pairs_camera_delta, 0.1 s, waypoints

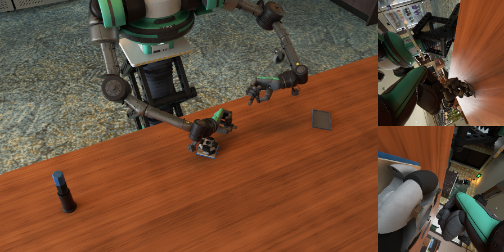R 184 3 1417, 90 22 38, -16 -64 75, 0, tips 21 44 80, 17 47 124, 6 43 74, -10 40 66, -22 38 60. L 244 -93 1390, -63 75 -20, 71 45 -54, 0, tips 21 -44 81, 17 -47 124, 7 -44 74, -10 -40 66, -23 -39 60. Base. Camera 1810, 2 -71 -70

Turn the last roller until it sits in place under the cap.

R: position x=-10 y=-7 z=-14 rotation rx=+0.0 ry=-0.5 rz=+0.5 thumb thumb_x=+0 thumb_y=+0 thumb_z=+0 index index_x=+0 index_y=+2 index_z=+0 middle middle_x=+0 middle_y=+0 middle_z=+1 ring ring_x=+0 ring_y=+0 ring_z=+1 little little_x=+0 little_y=+0 little_z=+0 | L: position x=+0 y=+0 z=+0 rotation rx=+0.2 ry=+0.0 rz=+0.2 thumb thumb_x=+0 thumb_y=+0 thumb_z=+0 index index_x=+0 index_y=-1 index_z=+1 middle middle_x=+0 middle_y=+0 middle_z=-1 ring ring_x=+0 ring_y=-1 ring_z=-1 | base forward=+0 left=+1 turn_left=+0.0
